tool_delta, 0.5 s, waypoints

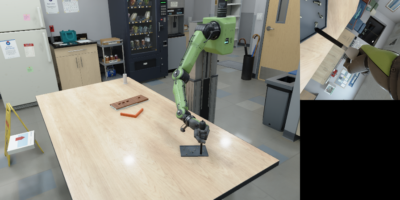R 229 642 961, -21 8 -97, 98 4 -21, 0, tips 35 62 103, 20 36 70, 5 35 69, -9 32 64. Base. Camera 778, -2 40 92, 100 4 0

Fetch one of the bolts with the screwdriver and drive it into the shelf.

R500522499500500500500t499503499i501508486m501510487r499512489 B500500500
